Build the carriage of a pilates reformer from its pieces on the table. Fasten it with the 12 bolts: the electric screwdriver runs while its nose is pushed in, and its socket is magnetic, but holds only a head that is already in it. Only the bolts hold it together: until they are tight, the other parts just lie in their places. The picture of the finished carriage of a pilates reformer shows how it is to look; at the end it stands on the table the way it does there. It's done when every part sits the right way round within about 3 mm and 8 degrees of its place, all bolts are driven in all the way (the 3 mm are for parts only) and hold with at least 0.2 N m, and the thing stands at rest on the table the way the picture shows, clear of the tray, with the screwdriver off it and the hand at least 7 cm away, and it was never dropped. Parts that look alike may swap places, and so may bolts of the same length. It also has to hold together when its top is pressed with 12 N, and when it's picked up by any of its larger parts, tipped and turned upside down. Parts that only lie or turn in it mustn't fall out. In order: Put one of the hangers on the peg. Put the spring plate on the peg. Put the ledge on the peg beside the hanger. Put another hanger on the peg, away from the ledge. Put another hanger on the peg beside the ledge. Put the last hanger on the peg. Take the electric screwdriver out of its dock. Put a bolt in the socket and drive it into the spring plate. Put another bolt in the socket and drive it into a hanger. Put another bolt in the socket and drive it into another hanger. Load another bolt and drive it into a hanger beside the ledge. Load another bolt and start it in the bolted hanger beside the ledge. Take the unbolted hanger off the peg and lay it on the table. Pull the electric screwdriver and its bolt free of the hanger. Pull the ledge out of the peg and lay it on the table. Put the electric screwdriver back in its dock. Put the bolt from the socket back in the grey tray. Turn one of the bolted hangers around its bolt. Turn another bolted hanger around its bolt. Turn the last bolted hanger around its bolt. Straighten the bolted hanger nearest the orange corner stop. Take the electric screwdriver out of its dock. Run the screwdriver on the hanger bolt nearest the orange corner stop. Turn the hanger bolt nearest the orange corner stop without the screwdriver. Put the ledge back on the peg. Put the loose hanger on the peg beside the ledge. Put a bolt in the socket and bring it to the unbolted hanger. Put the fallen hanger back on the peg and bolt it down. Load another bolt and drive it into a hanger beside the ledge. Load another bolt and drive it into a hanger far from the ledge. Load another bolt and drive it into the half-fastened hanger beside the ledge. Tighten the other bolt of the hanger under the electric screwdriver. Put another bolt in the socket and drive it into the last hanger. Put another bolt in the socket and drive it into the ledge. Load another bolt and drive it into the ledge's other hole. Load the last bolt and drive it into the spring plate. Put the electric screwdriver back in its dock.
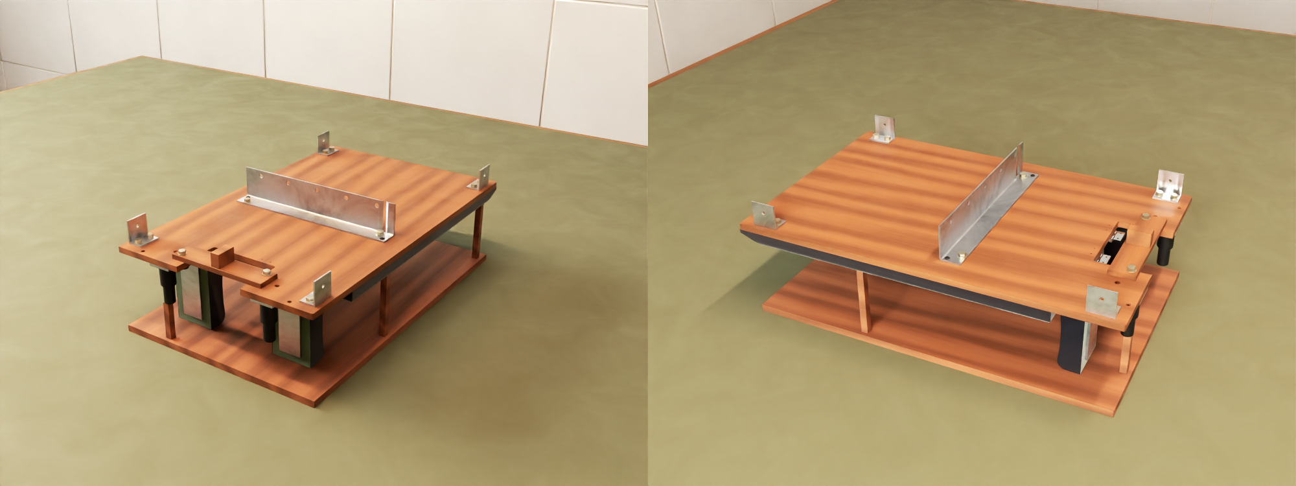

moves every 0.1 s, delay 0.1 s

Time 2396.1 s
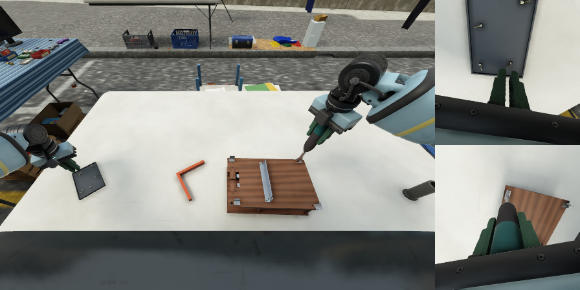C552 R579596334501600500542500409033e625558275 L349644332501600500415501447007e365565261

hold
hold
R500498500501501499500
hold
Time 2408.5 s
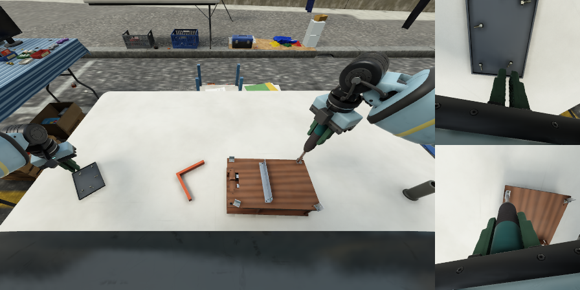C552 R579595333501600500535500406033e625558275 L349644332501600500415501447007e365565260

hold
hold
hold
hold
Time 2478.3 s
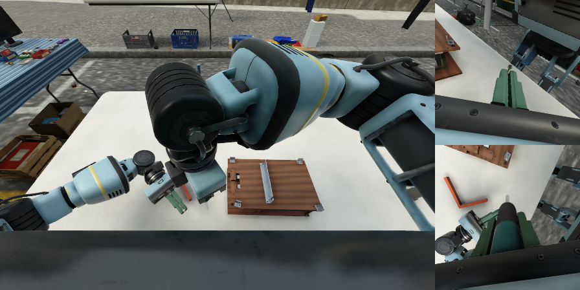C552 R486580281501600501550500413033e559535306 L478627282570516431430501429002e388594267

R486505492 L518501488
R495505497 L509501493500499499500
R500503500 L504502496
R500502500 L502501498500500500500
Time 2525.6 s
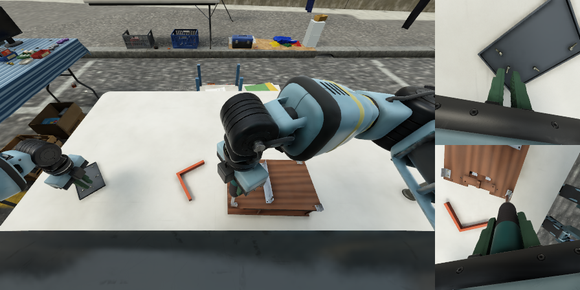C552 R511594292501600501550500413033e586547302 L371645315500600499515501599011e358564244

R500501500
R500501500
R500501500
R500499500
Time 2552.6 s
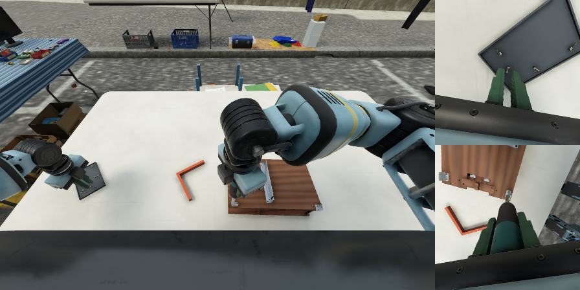C552 R511597292502600501545501411033e585553302 L371645315500600499515501599011e358564244

R500496500
R500496500
hold
hold
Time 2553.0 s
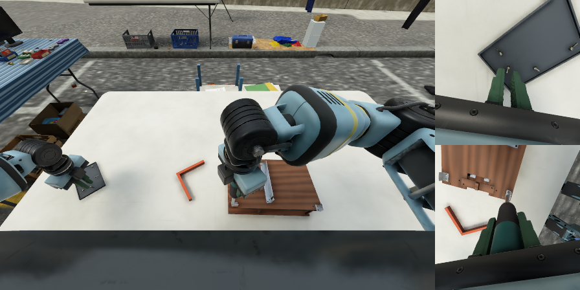C552 R511596292501600501545500411033e586553302 L371645315500600499515502599011e358564244

hold
hold
hold
hold
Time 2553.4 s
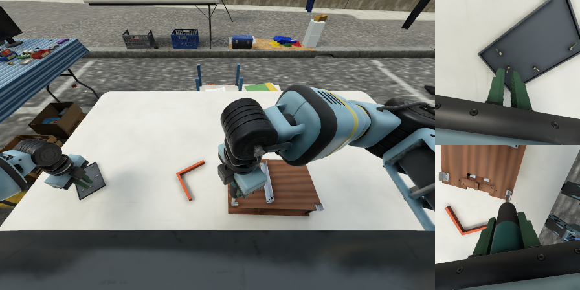C552 R511596292501600501545500411033e586553302 L371645315500600499515501599011e358564244

hold
hold
R500499500499501500500
R500503500
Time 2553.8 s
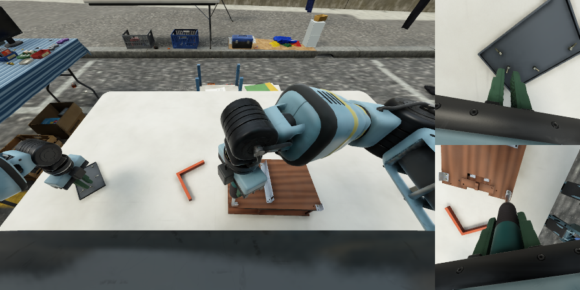C552 R511596292501600501545500411033e586553302 L371645315500600499515501599011e358564244

R500507500
R500504499
R500497499
R500496500
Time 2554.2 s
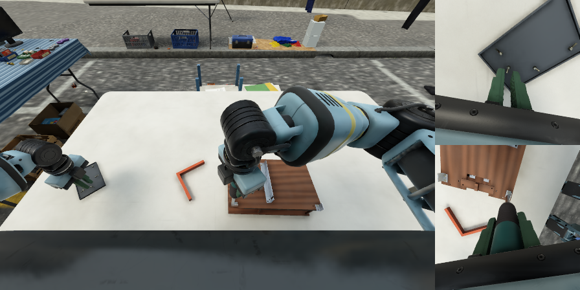C552 R511596292502600501544500410033e586553302 L371645315500600499515501599011e358564244

R500498500500501501500
hold
hold
hold
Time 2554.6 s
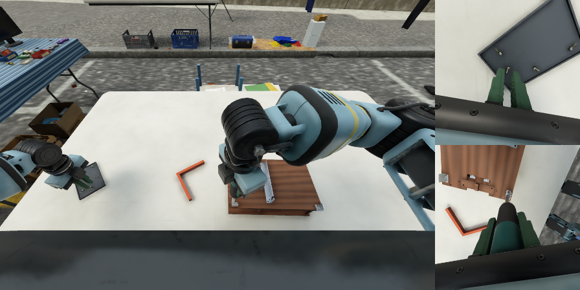C552 R511596292501600501544500410033e586553302 L371645315500600499515501599011e358564244

hold
hold
hold
hold
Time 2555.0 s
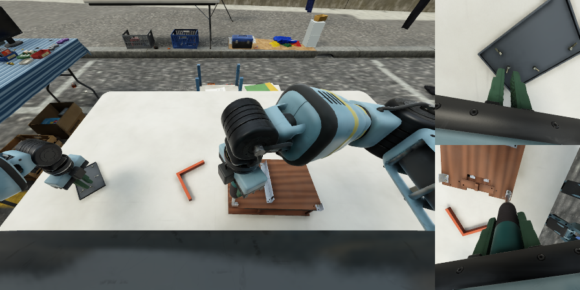C552 R511596292501600501544500410033e586553302 L371645315500600499515501599011e358564244

R500499500
R500502500
R500507500
R500506499
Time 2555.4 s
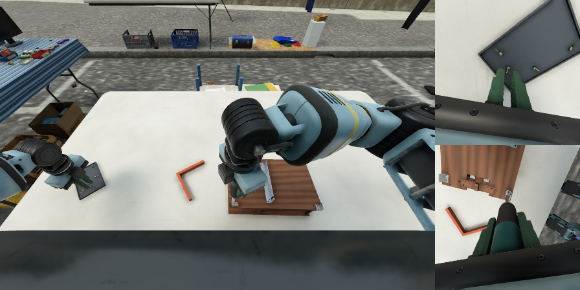C552 R511596292501600501544500410033e586553302 L371645315500600499515501599011e358564244

R500498499
R500495500499501500500
hold
hold
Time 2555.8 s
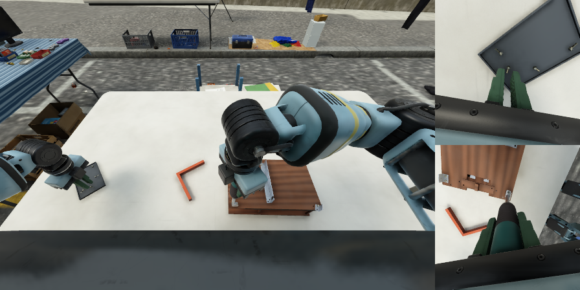C552 R511596292501600501543500410033e586553302 L371645315500600499515502599011e358564244

hold
hold
hold
hold
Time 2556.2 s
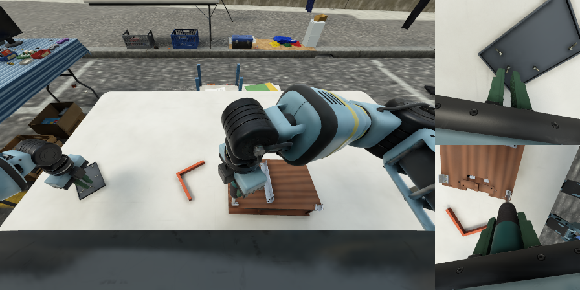C552 R511596292501600501543500410033e586553302 L371645315500600499515501599011e358564244

hold
hold
hold
R500502499
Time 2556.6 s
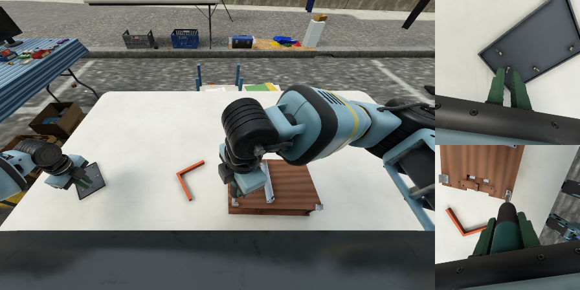C552 R511596292501600501543500410033e586553302 L371645315500600499515501599011e358564244

R500507499
hold
R500499500
R500496500499501500500
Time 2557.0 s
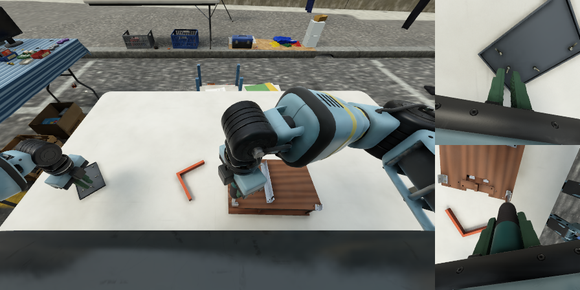C552 R511597292501600501543501410033e586553302 L371645315500600499515501599011e358564244

R500498500
hold
hold
hold
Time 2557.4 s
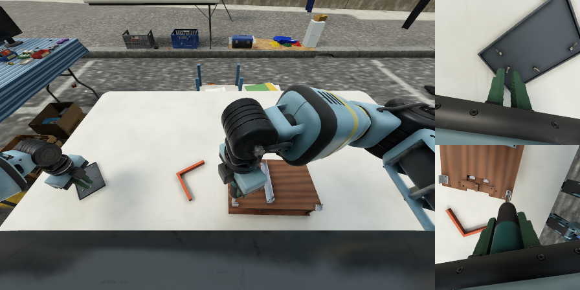C552 R512596292501600501542500409033e586553302 L371645315500600499515501599011e358564244

hold
hold
hold
hold
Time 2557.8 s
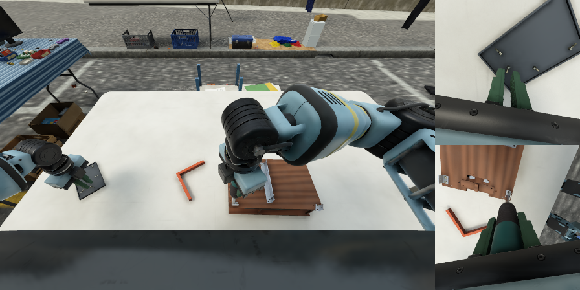C552 R512596292501600501542500409033e586553302 L371645315500600499515501599011e358564244

hold
hold
hold
hold
hold
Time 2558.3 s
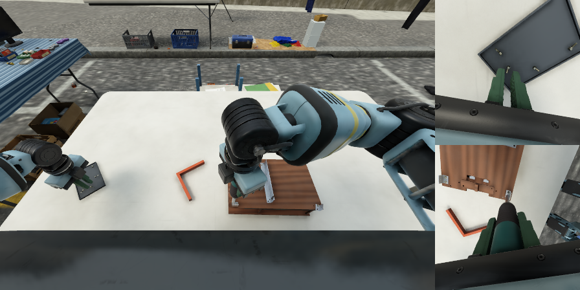C552 R512596292501600501542500409033e586553302 L371645315500600499515501599011e358564244

hold
hold
hold
hold
hold
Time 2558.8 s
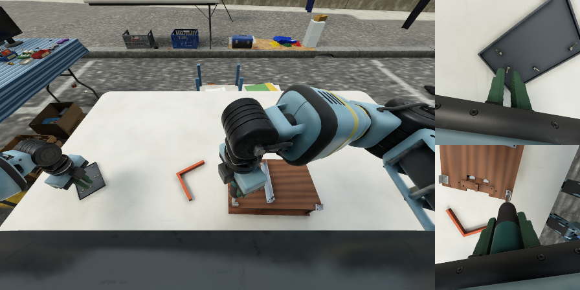C552 R511596292501600501542500409033e586553302 L371645315500600499515501599011e358564244

hold
hold
hold
hold
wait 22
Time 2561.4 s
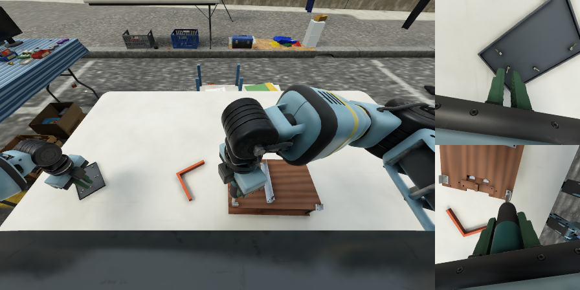C552 R511596292501600501542500409033e586553302 L371645315500600499515501599011e358564244

hold
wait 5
R500504500
R500508500500501501500
R500503500
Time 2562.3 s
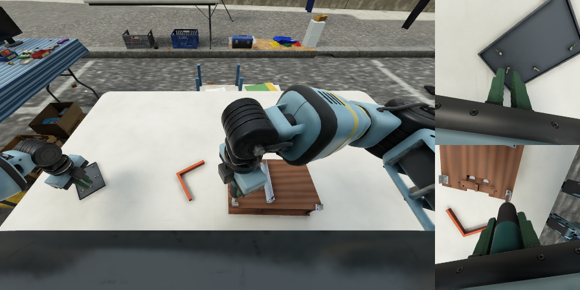C552 R512597292501600501542500409033e586554302 L371645315500600499515501599011e358564244

R500496500
R500496500
hold
R499498500
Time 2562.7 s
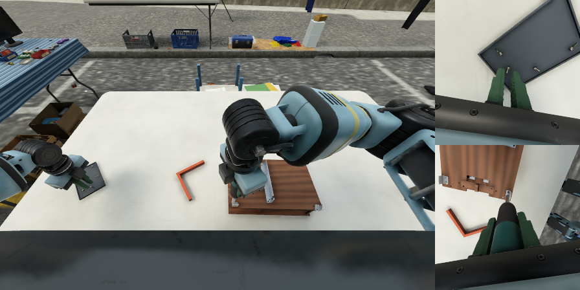C552 R512596292501600501541500409033e586553302 L371645315500600499515501599011e358564244

hold
hold
hold
hold
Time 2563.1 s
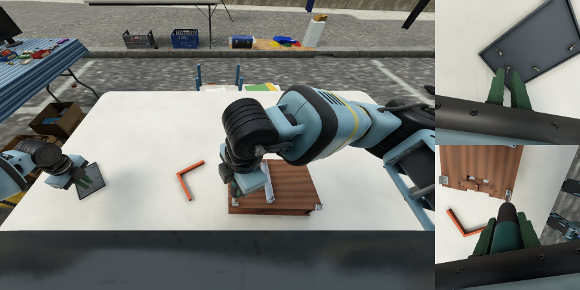C552 R512596292501600501541500409033e586553302 L371645315500600499515501599011e358564244

hold
hold
hold
hold
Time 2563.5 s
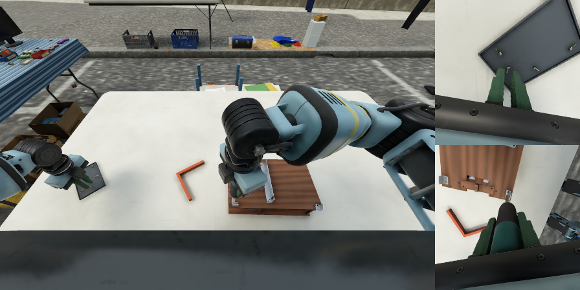C552 R512596292501600501541500409033e586553302 L371645315500600499515501599011e358564244

hold
hold
hold
hold
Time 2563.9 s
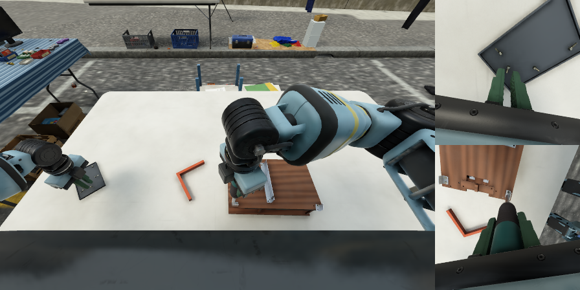C552 R512596292501600501541500409033e586553302 L371645315500600499515501599011e358564244

R500499499500501500500
R500502499
R500507499
R500506500
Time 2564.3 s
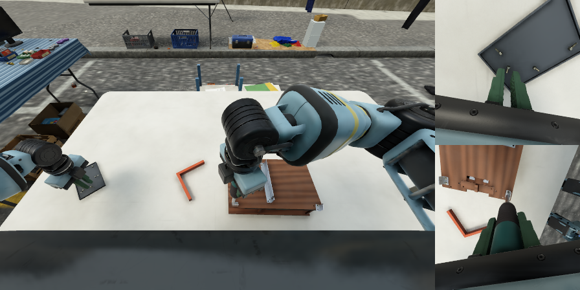C552 R511597292501600501540501409033e586554302 L371645315500600499515501599011e358564244

R500498500
R500496500
R500498500
hold
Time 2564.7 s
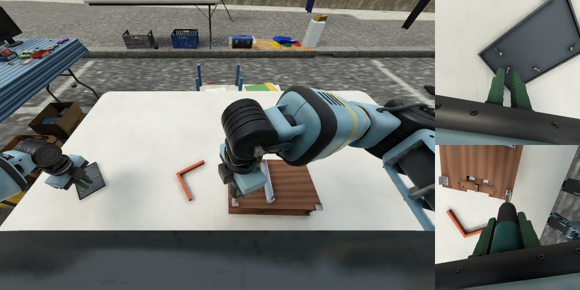C552 R512596292501600501541500409033e586553302 L371645315500600499515502599011e358564244

hold
hold
hold
hold
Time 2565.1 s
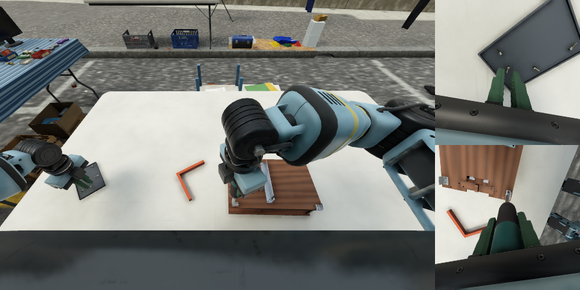C552 R512596292501600501541500409033e586553302 L371645315500600499515501599011e358564244

hold
hold
R500499500500501501500
R500502500
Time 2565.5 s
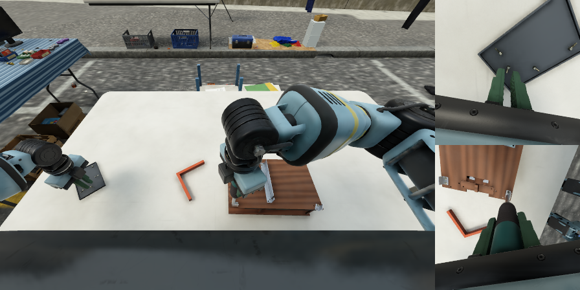C552 R512596292501600501540500408033e586553302 L371645315500600499515501599011e358564244

R500507499
hold
R500500499
R500496500499501500500
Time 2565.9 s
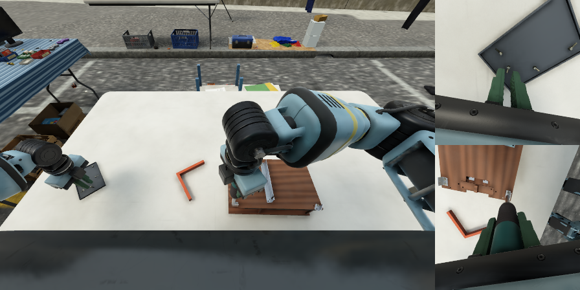C552 R512597292501600501540501408033e586554302 L371645315500600499515501599011e358564244

hold
hold
hold
hold
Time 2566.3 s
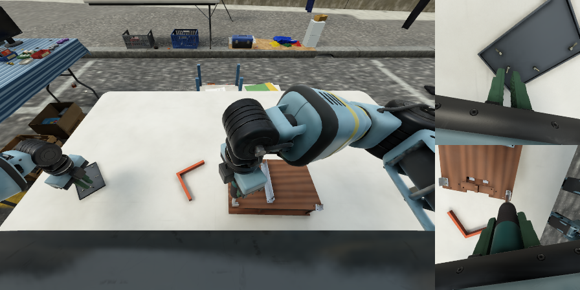C552 R512596292501600501539501408033e586553302 L371645315500600499515501599011e358564244

hold
hold
hold
hold
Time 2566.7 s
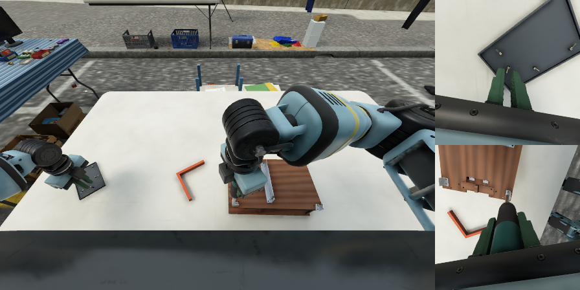C552 R512596292501600501539501408033e586553302 L371645315500600499515501599011e358564244

R500499500
R500501500
R500506499
R500507499
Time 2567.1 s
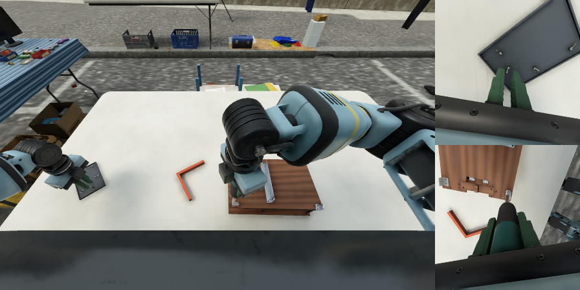C552 R512596292501600501539500408033e586554301 L371645315500600499515501599011e358564244

R500500499
R500496500499501500500
R500497500
hold
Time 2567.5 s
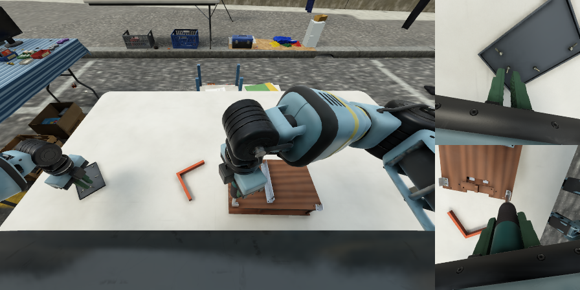C552 R512596292501600501538500408033e586554302 L371645315500600499515502599011e358564244

hold
hold
hold
hold
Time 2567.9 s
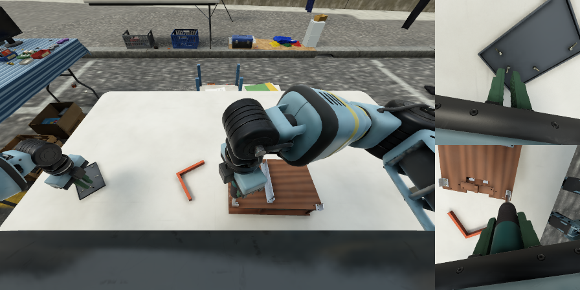C552 R512596292501600501538500408033e586553302 L371645315500600499515501599011e358564244

hold
hold
hold
R500501500
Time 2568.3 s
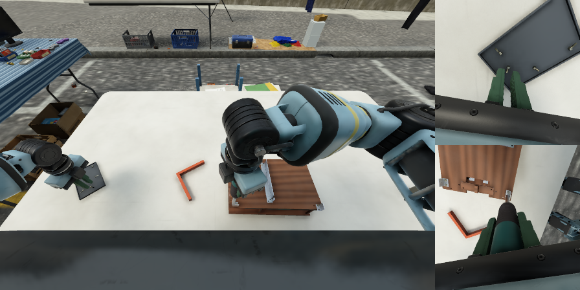C552 R512596292501600501538500408033e586553302 L371645315500600499515501599011e358564244

R500505500
R500507500
R500502500500501501500
R500499500500500500500
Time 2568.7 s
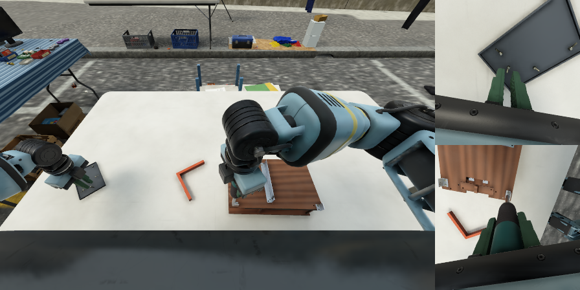C552 R512597292501600501539501408033e586554302 L371645315500600499515501599011e358564244

hold
hold
hold
hold
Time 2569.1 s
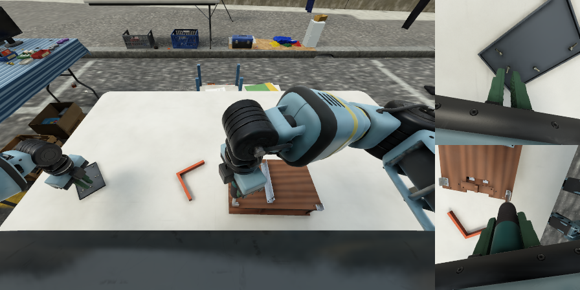C552 R512597292501600501539501408033e586554302 L371645315500600499515501599011e358564244

hold
hold
R500497500
R500494500e500490501
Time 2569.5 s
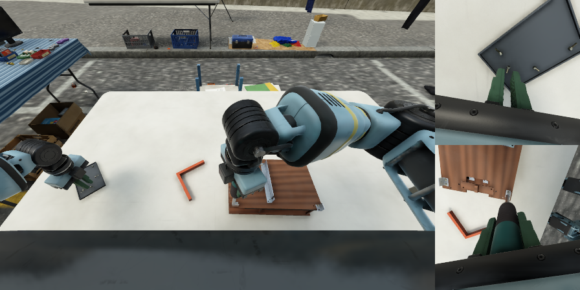C552 R512597292501600501539500408033e586554302 L371645315500600499515501599011e358564244

R500493499
hold
hold
hold
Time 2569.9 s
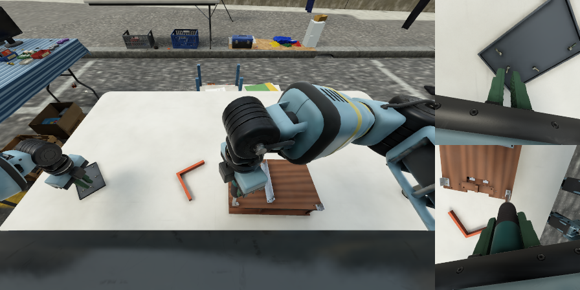C552 R512595292502600501539501408033e586551302 L371645315500600499515501599011e358564244

hold
hold
R500499500
hold
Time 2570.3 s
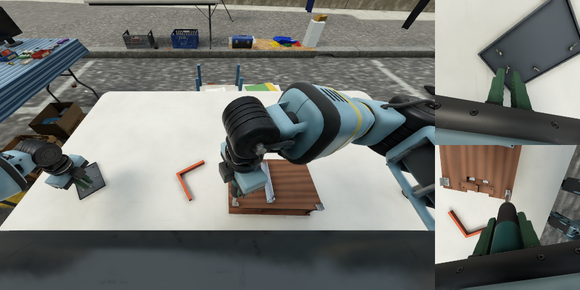C552 R512595292501600501539500408033e586551302 L371645315500600499515501599011e358564244

hold
hold
hold
hold
